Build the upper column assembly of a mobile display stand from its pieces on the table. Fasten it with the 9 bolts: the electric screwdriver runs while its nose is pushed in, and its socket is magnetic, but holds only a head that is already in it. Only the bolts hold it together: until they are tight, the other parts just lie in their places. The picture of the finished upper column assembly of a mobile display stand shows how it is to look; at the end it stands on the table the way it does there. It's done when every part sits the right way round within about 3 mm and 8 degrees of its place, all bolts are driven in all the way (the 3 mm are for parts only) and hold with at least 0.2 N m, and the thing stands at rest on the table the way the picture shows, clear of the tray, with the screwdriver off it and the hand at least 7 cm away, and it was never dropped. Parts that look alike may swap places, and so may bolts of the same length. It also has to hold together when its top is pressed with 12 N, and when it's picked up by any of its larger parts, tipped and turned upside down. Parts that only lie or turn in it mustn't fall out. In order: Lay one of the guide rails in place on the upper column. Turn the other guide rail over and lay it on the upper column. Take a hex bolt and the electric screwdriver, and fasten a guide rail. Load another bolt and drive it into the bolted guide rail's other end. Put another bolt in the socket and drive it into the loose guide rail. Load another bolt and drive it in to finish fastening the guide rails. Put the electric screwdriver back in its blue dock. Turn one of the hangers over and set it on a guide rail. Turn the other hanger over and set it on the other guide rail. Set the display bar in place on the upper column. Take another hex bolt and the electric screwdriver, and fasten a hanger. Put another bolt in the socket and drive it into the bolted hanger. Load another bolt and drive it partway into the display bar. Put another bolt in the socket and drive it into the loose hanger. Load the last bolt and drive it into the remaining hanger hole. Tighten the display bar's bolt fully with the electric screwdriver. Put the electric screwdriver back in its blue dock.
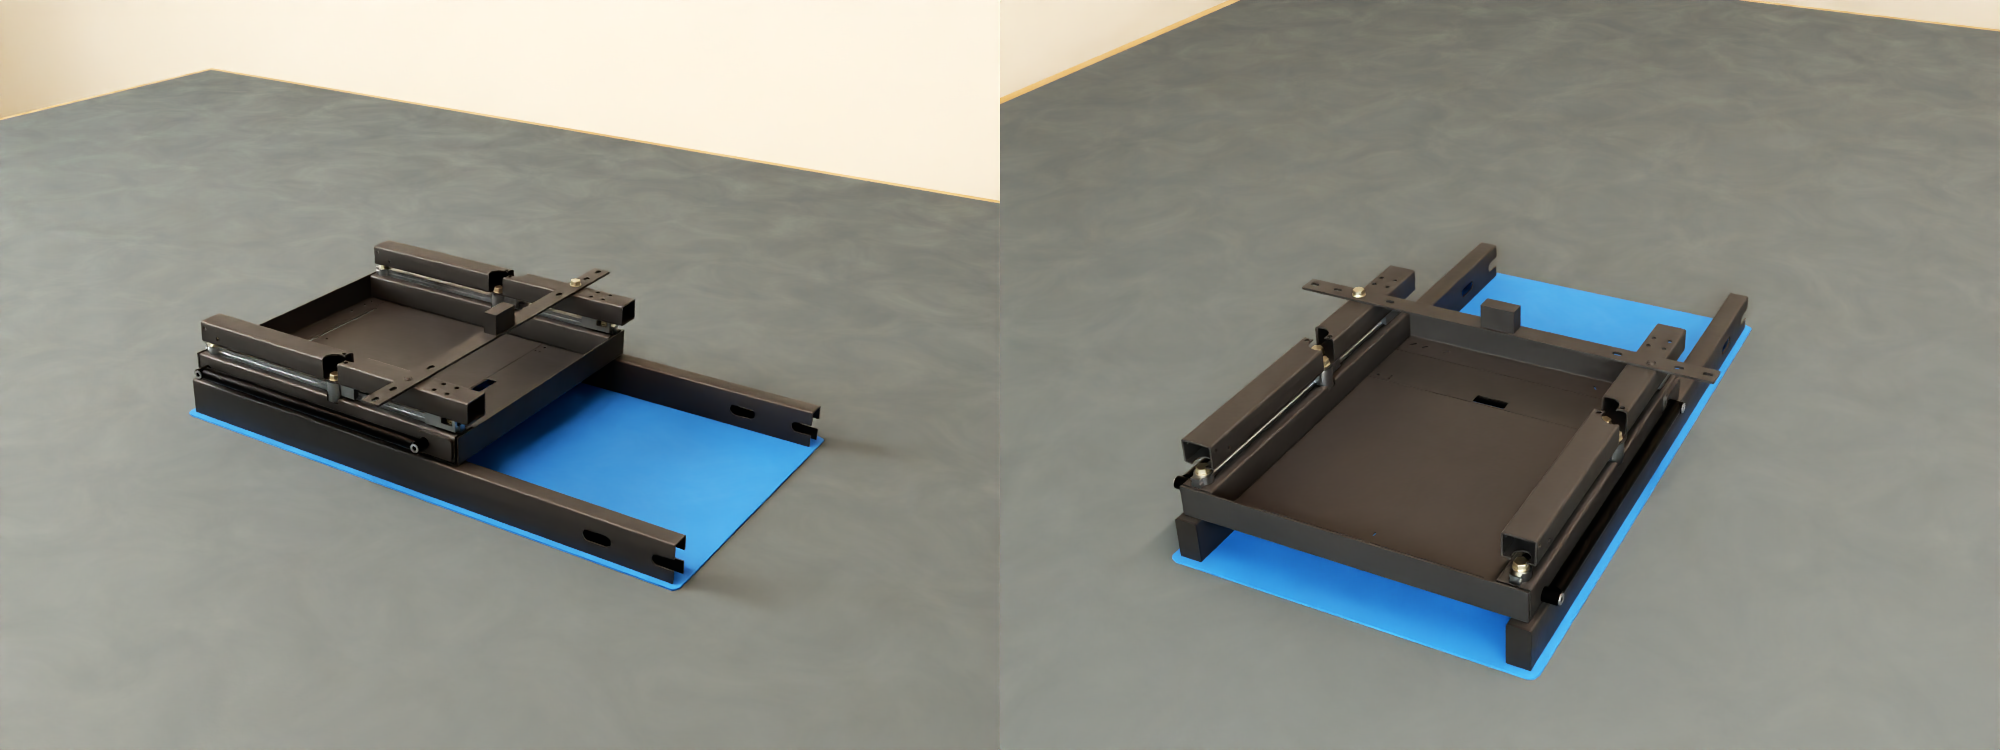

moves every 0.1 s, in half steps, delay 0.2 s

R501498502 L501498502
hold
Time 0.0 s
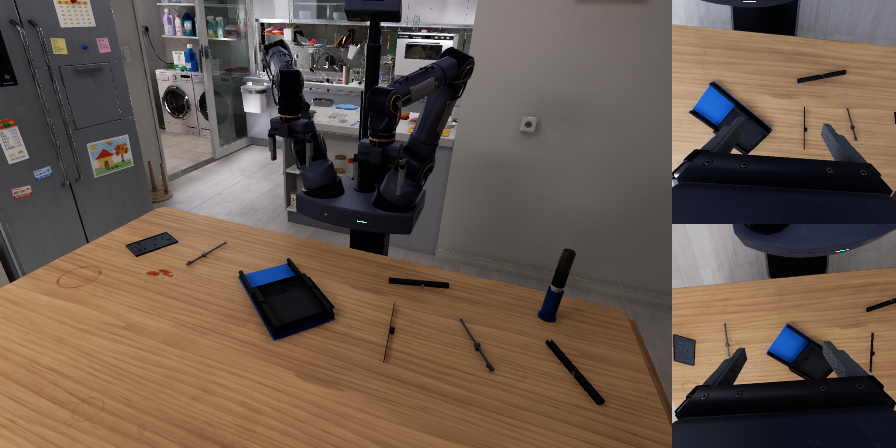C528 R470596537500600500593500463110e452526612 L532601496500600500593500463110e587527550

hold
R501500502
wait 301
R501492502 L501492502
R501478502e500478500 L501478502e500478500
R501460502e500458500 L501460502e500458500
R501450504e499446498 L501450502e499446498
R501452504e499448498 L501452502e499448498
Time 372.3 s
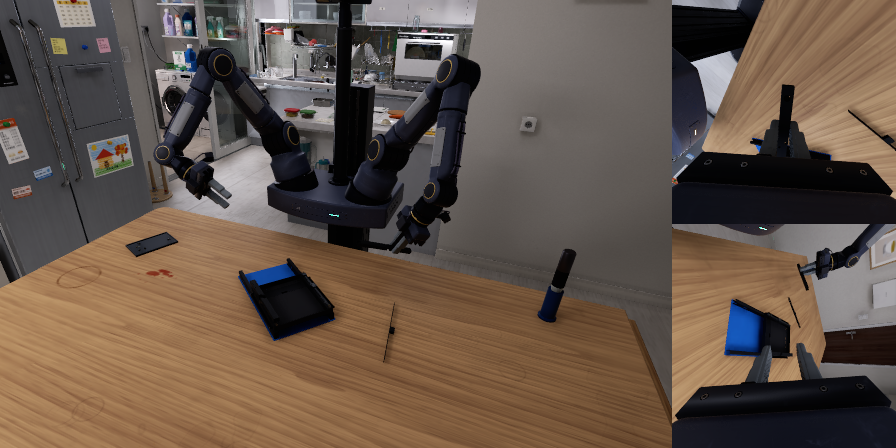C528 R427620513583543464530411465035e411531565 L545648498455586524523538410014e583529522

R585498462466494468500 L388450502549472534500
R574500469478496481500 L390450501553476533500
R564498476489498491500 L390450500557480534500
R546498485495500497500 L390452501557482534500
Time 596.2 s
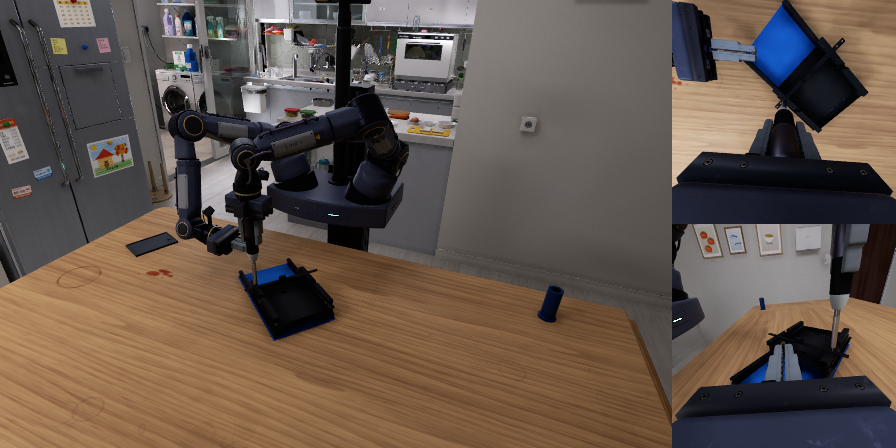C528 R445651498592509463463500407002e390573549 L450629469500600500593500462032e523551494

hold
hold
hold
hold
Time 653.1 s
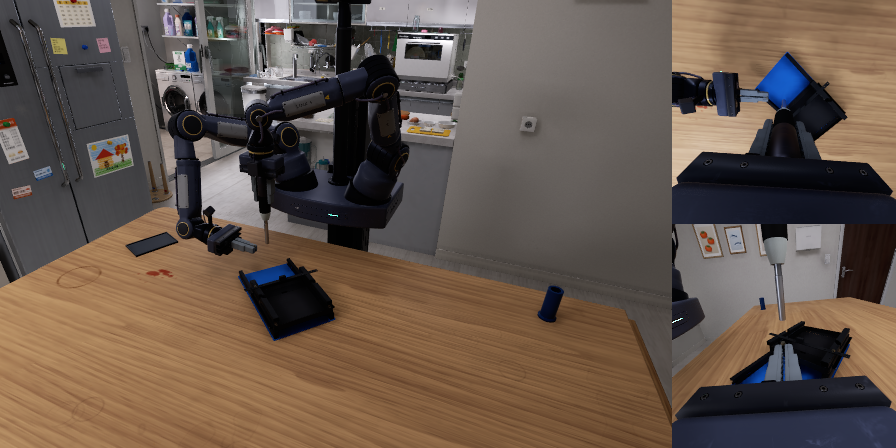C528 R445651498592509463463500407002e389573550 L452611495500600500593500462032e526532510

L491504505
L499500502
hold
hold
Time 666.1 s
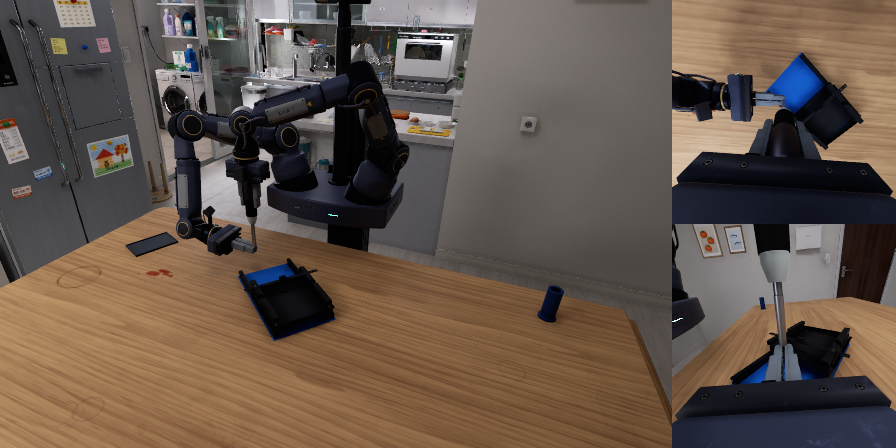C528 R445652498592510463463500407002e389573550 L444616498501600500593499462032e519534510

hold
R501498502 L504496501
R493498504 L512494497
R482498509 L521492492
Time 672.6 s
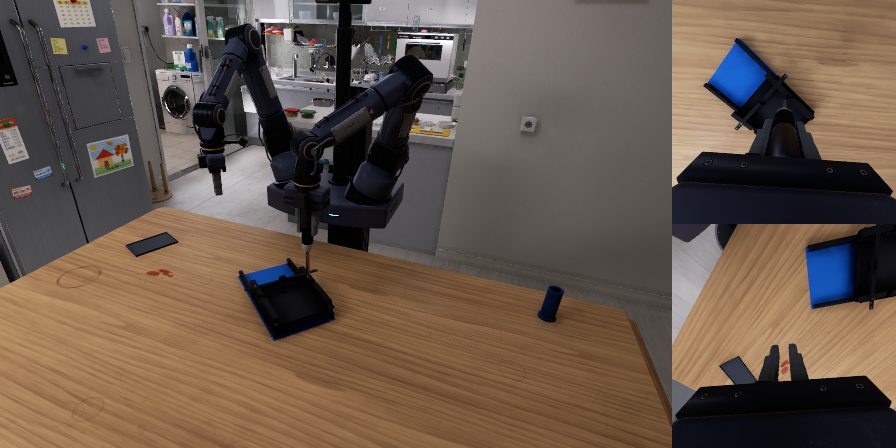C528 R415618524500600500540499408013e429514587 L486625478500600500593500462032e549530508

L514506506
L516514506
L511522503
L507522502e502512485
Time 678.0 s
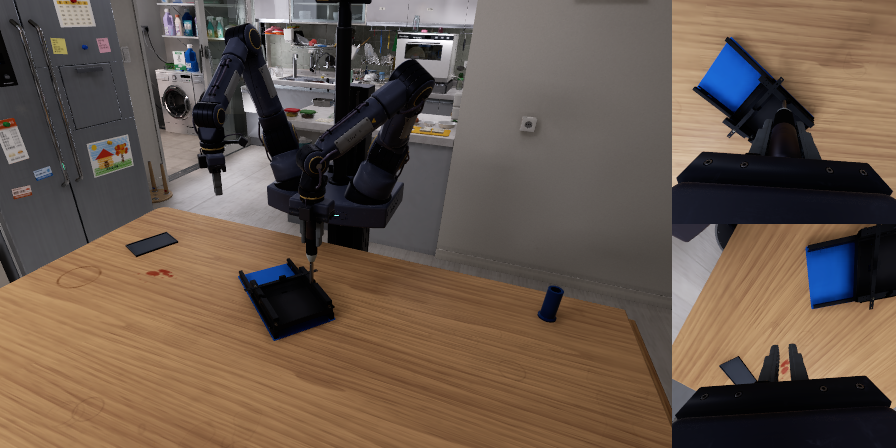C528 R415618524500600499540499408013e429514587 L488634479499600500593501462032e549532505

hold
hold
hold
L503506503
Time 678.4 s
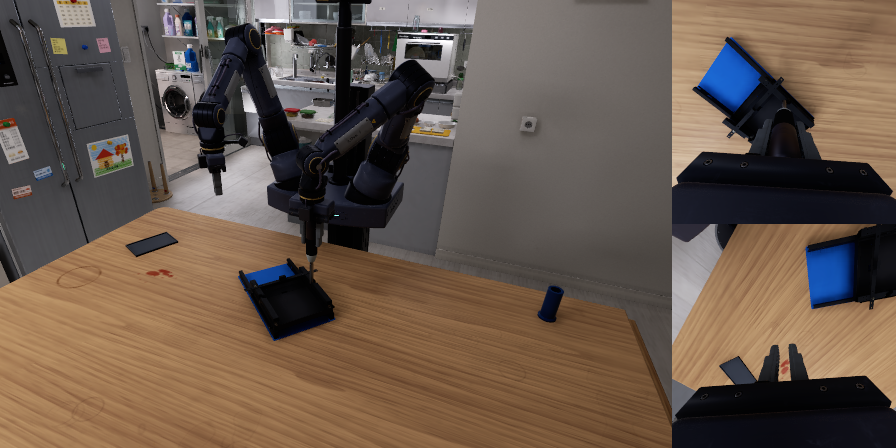C528 R415618524500600499540499408013e429514587 L488634479499600500593501462032e549533505

hold
hold
hold
hold
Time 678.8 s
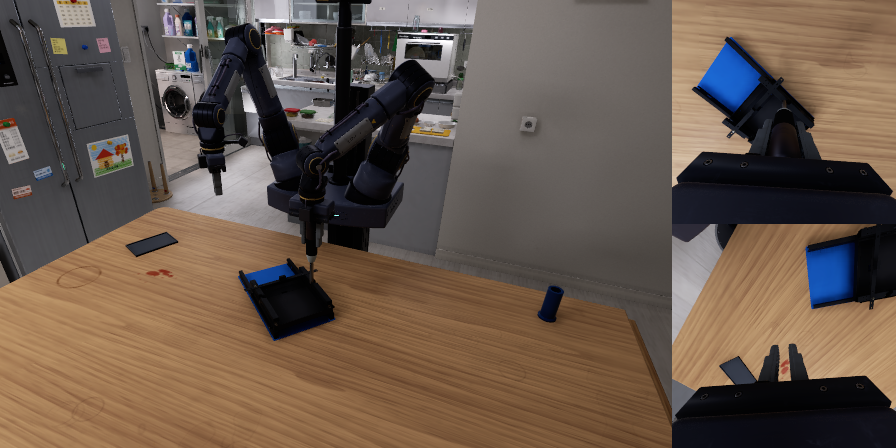C528 R415618524500600499540499408013e429514587 L488634479499600500593501462032e549533505

hold
hold
hold
hold
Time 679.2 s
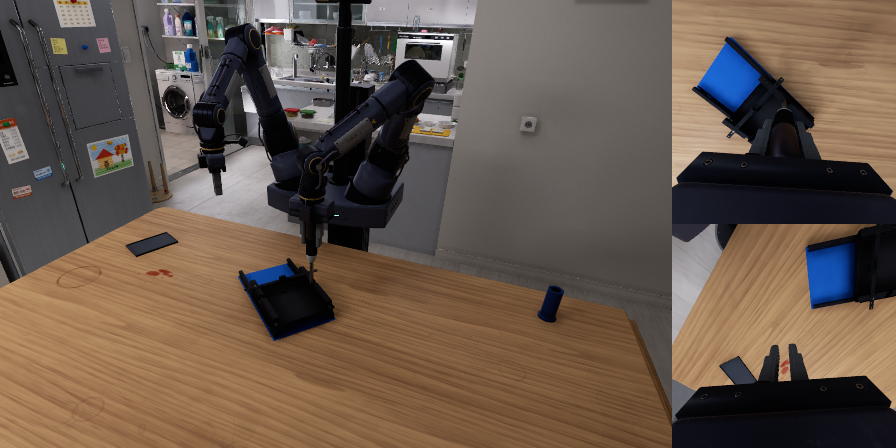C528 R415618524500600500540499408013e429514587 L488634479499600500593501462032e549533505

L502506501
hold
hold
hold
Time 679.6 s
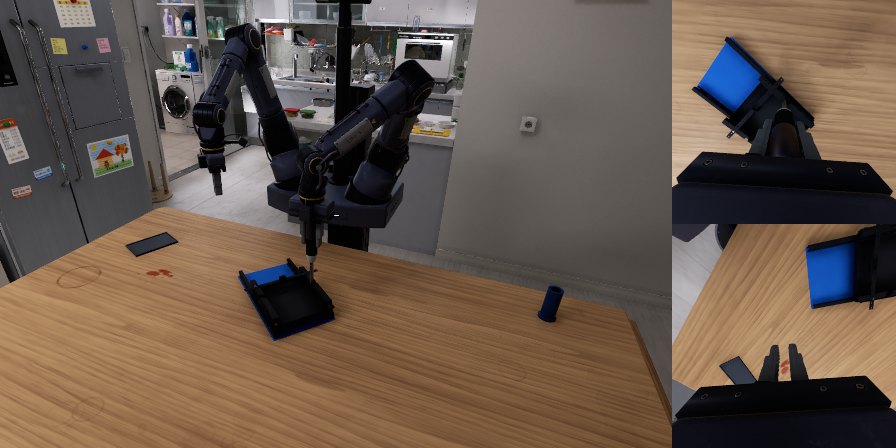C528 R415618524500600499540499408013e429514587 L488635479499600500593501462032e549533505

hold
hold
hold
L503506503
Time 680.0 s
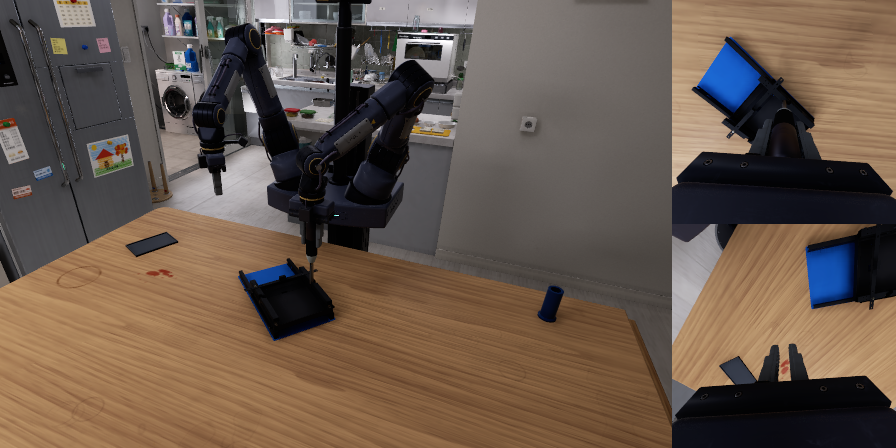C528 R415618524500600499540499408013e429514587 L488635479499600500593501462032e549533504

hold
hold
hold
hold
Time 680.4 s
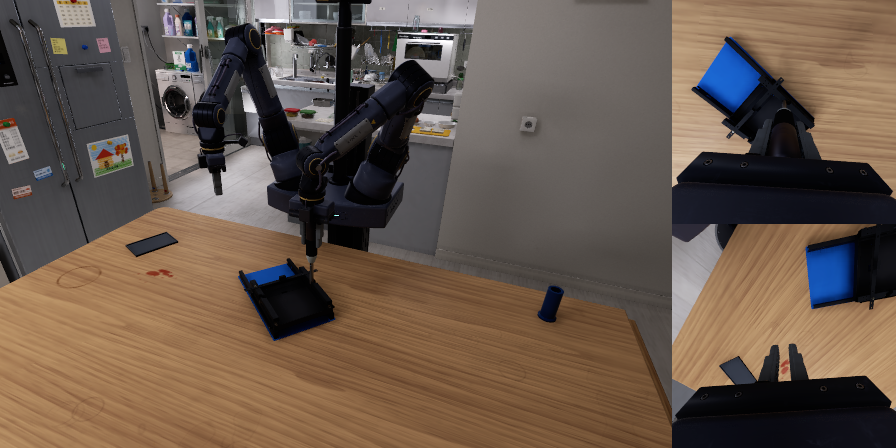C528 R415618524500600499540499408013e429514587 L488635479499600500593501462032e549533505

hold
hold
L502506501
hold
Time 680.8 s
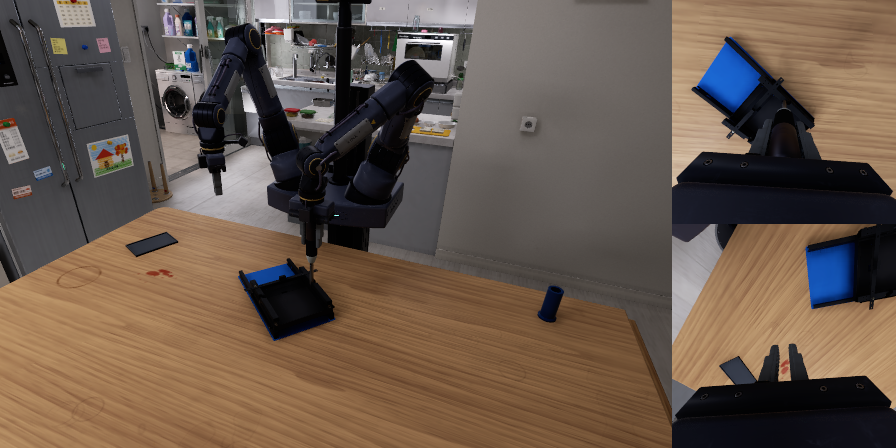C528 R415618524500600499540499408013e429514587 L488635479499600500593501462032e549533504

hold
hold
hold
hold
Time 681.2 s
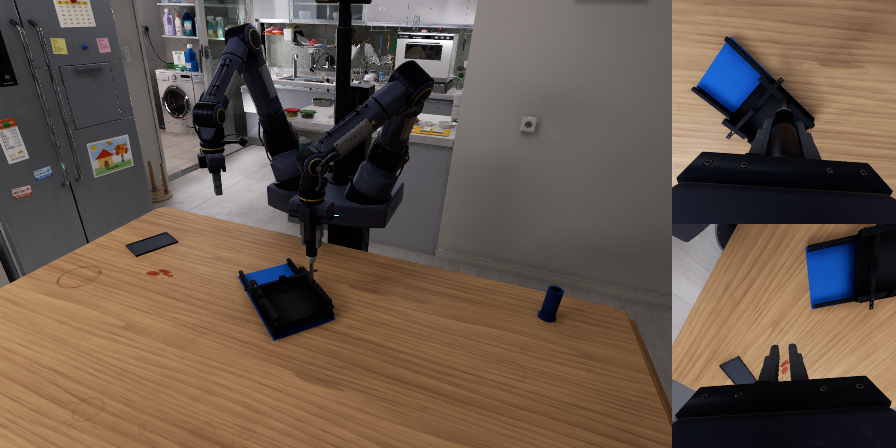C528 R415618524500600499540499408013e429514587 L488635479499600500593501462032e549533504

L503506503
hold
hold
hold
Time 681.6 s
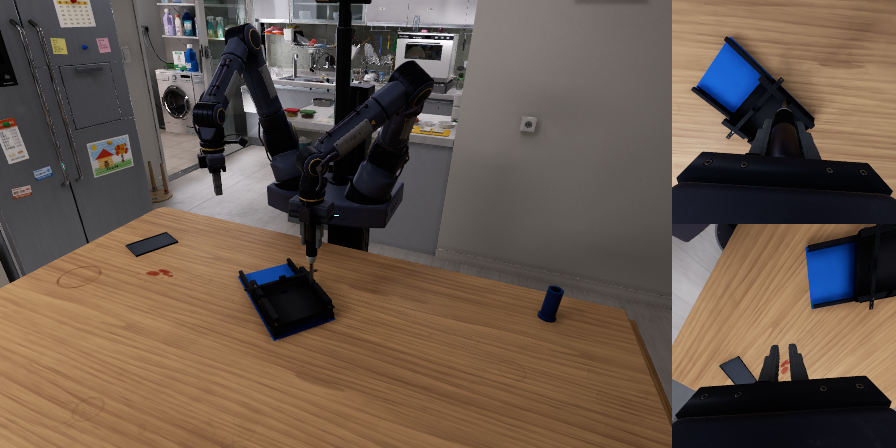C528 R415618524500600499540499408013e429514587 L488635479499600500593501462032e549533504

hold
hold
hold
hold
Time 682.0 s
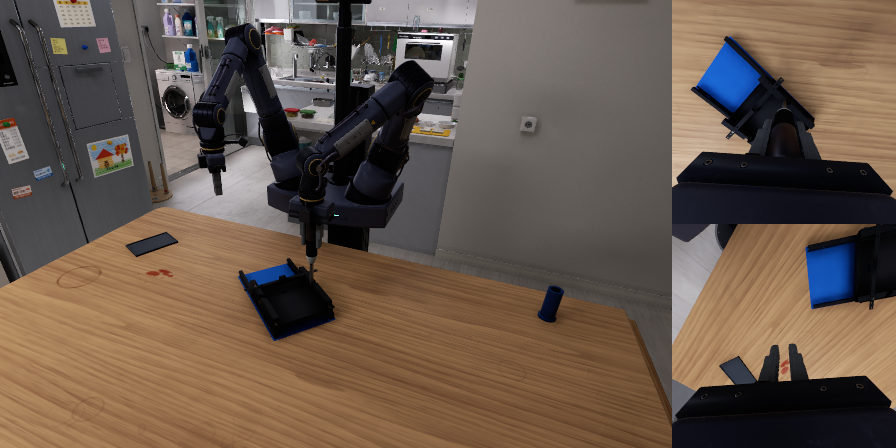C528 R415618524500600499540499408013e429514587 L488635479499600500593501463032e549533504

hold
hold
hold
hold
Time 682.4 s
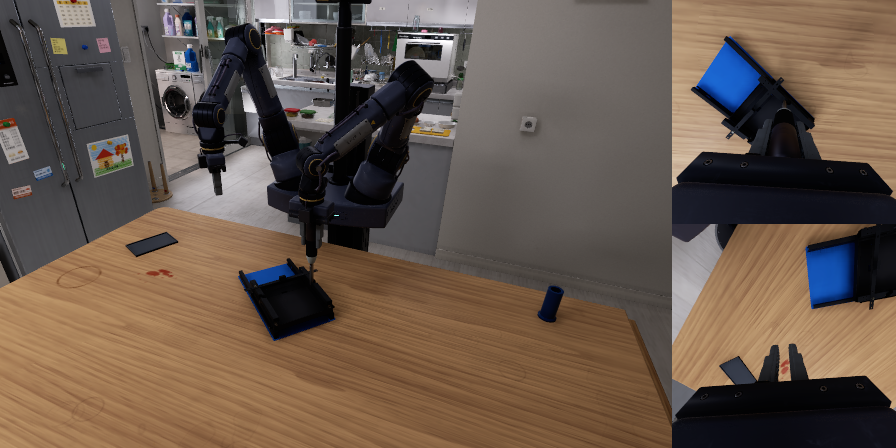C528 R415618524500600499540499408013e429514587 L488635479499600500593500462032e549533504

hold
hold
hold
hold
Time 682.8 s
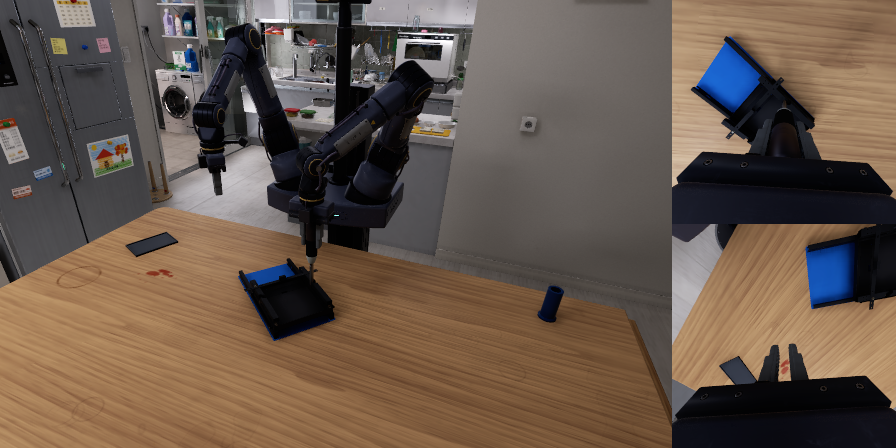C528 R415618524500600499540499408013e429514587 L488635479499600500593500462032e549533504

hold
hold
hold
hold
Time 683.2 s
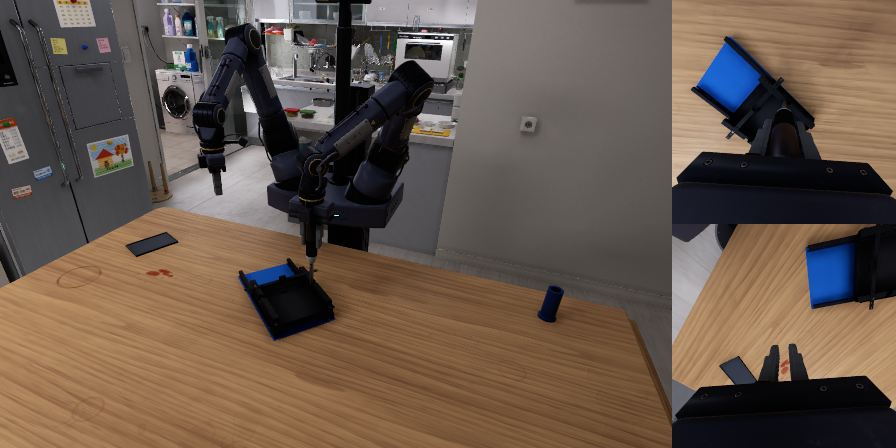C528 R415618524500600499540499408013e429514587 L488635479499600500593501462032e549533504

hold
hold
hold
hold
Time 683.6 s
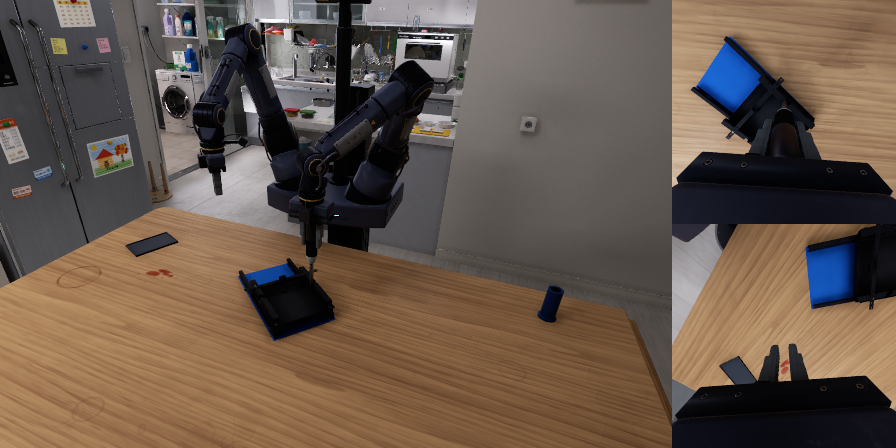C528 R415618524500600499540499408013e429514587 L488635479499600500593501462032e549533504

hold
hold
hold
hold
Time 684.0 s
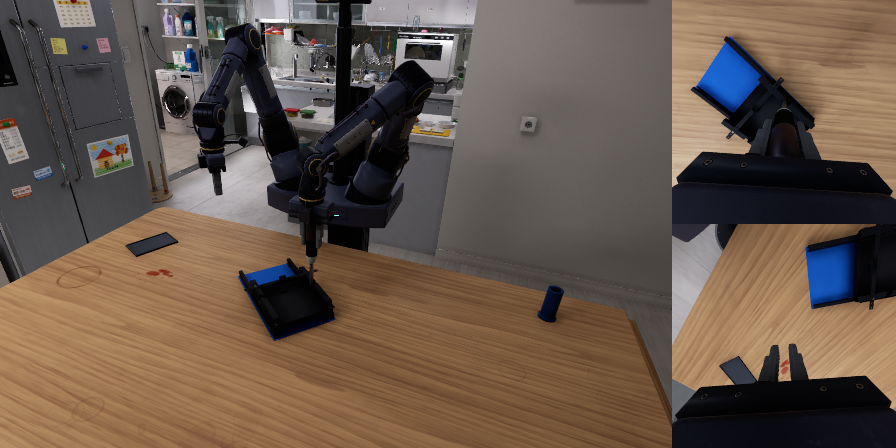C528 R415618524500600499540499408013e429514587 L488635479499600500593501462032e549533504

L502502501
L502494501
L502480501
L503466503
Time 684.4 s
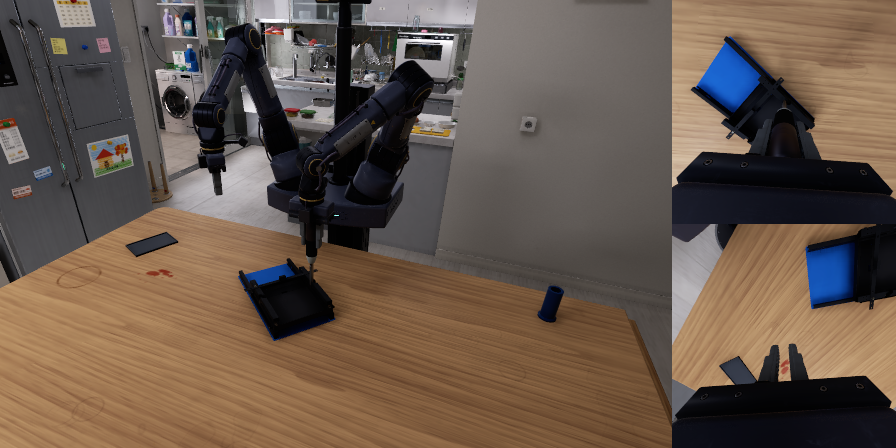C528 R415618524500600499540499408013e429514587 L488635479499600500593500462032e549533504

L499450502
L492446502
L475454499
L455466494
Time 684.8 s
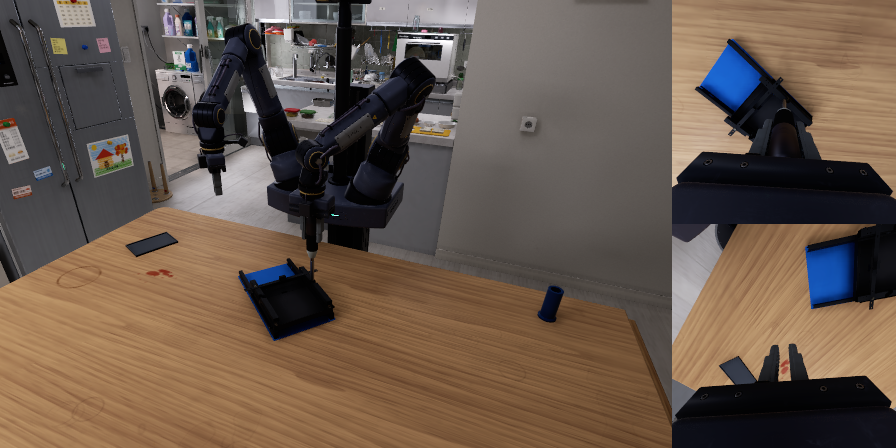C528 R415618524500600500540499408013e429514587 L489630479500600500593500462032e550531507

L435480489
L417490486
L409496486
L405498487
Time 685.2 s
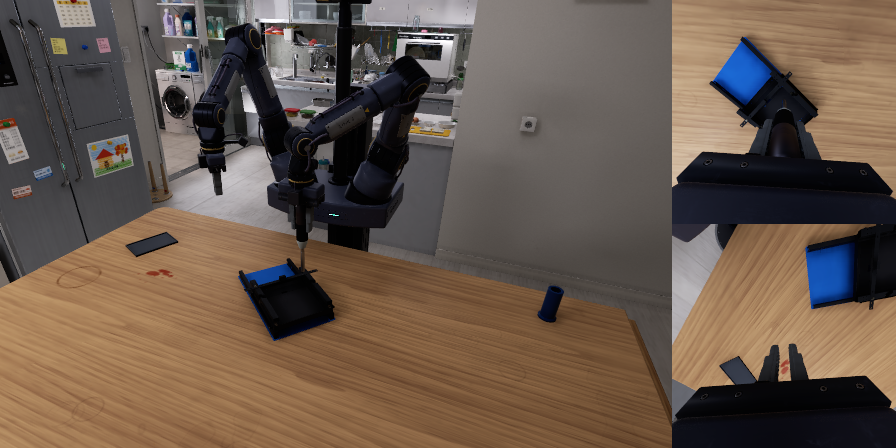C528 R415618524500600500540499408013e429514587 L478622477500600500593500462032e542533505

L405498487
L406500485e424546482
L421502485
L434504487
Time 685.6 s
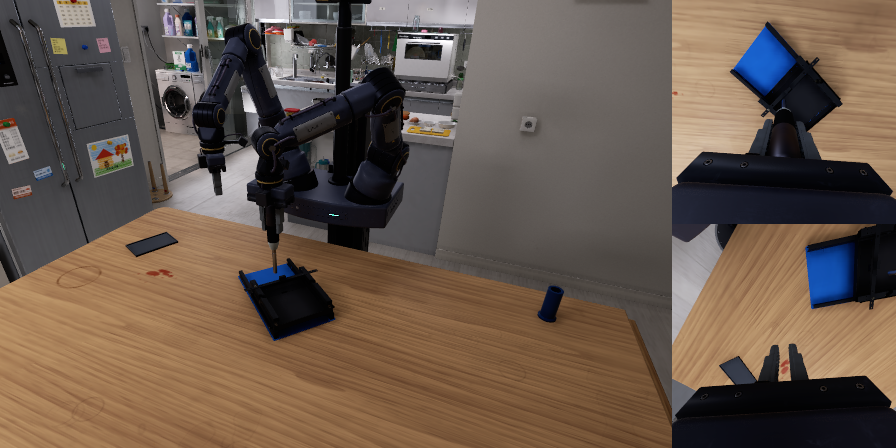C528 R415618524500600499540499408013e429514587 L460622474500600500593500462032e529538502

L454504492
L472504497
L487502499
hold
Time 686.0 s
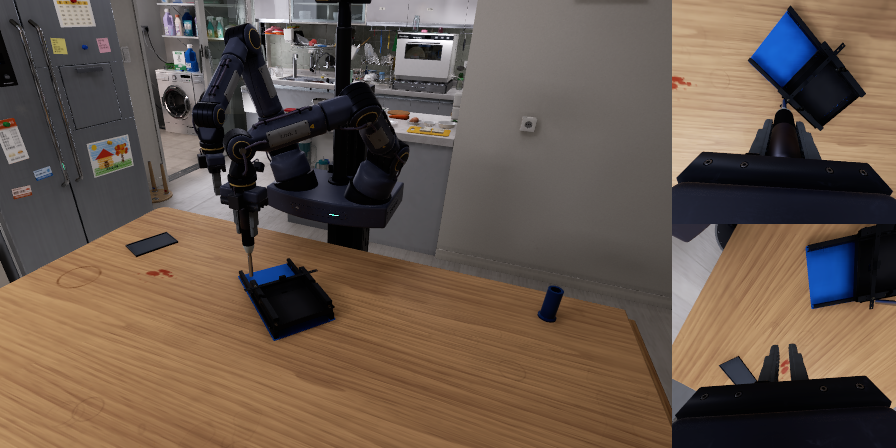C528 R415618524500600499540499408013e429514587 L446624471500600500593500462032e517546500

hold
hold
hold
hold
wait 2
